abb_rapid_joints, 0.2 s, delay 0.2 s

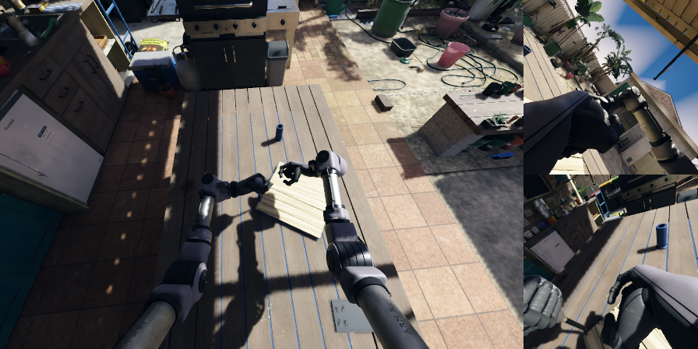R joints 38 0 59 48 -82 6, 602 -87 914, -43 69 -58, 90 31 -30, 5, tips 16 32 108, 22 61 110, 5 44 74, -11 40 66, -27 38 59. L joints 29 -4 59 94 -85 -3, 513 -40 996, -56 -82 11, -83 55 -7, 0, tips 35 -62 103, 21 -36 70, 5 -35 69, -11 -32 64, -26 -32 57. Torso joints 601. Base. Head 0 60. Camera 226 0 1617, 50 0 -87, 0 -100 0
T_ROB_R: MoveAbsJ [37.8,-0.2,58.5,47.6,-82.4,6.5], vmax, fine, tool0;
T_ROB_R: g_MoveTo 5.3;
T_ROB_R: Set_thumb [15.7,32.0,108.4];
T_ROB_R: Set_index [22.1,60.9,109.6];
T_ROB_R: Set_middle [5.0,43.7,74.1];
T_ROB_R: Set_ring [-11.3,40.2,66.1];
T_ROB_R: Set_little [-27.1,37.9,59.3];
T_ROB_L: MoveAbsJ [28.7,-4.2,58.7,94.5,-85.2,-2.7], vmax, fine, tool0;
T_ROB_L: g_MoveTo 0.0;
T_ROB_L: Set_thumb [35.3,-62.0,103.2];
T_ROB_L: Set_index [21.0,-36.4,69.7];
T_ROB_L: Set_middle [5.0,-35.4,68.9];
T_ROB_L: Set_ring [-10.6,-31.7,63.6];
T_ROB_L: Set_little [-26.0,-32.3,57.4];
Set_torso [600.9];
Set_base [0.0,0.0,0.0];
Set_head [-0.1,60.0];

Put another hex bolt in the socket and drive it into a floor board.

T_ROB_R: MoveAbsJ [39.4,-2.5,55.3,37.3,-77.9,-6.9], vmax, fine, tool0;
T_ROB_R: g_MoveTo 5.7;
T_ROB_R: Set_thumb [15.4,32.0,108.5];
T_ROB_R: Set_index [22.0,60.3,109.5];
T_ROB_R: Set_middle [5.0,43.7,73.6];
T_ROB_R: Set_ring [-11.5,39.7,65.4];
T_ROB_R: Set_little [-27.2,37.6,58.9];
T_ROB_L: MoveAbsJ [30.1,-4.1,54.8,94.2,-85.5,-5.7], vmax, fine, tool0;
T_ROB_L: Set_thumb [34.7,-63.6,102.9];
T_ROB_L: Set_index [19.9,-44.1,56.2];
T_ROB_L: Set_middle [8.0,-43.4,57.9];
T_ROB_L: Set_ring [-9.6,-43.6,55.4];
T_ROB_L: Set_little [-25.9,-41.1,48.7];
